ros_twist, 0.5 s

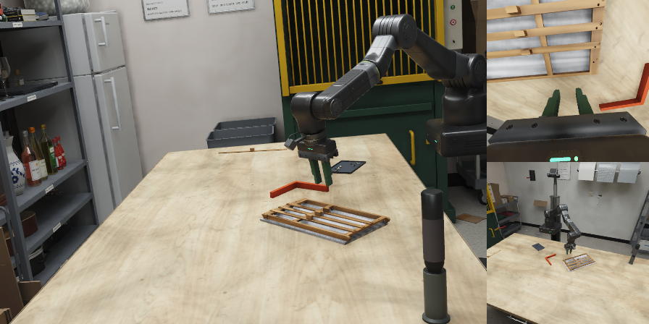R 572 467 844, -11 -12 -99, 71 -70 0, 30. Base. Camera 596 2094 1312, 12 -96 -24, -99 -9 -11

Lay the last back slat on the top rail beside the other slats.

twist: {linear: {x: 0.060, y: -0.169, z: -0.001}, angular: {x: 0.00, y: -0.15, z: -0.18}}
gripper: {position: 0.032}
cmd_vel: {linear: {x: 0.000, y: 0.000}, angular: {z: 0.000}}
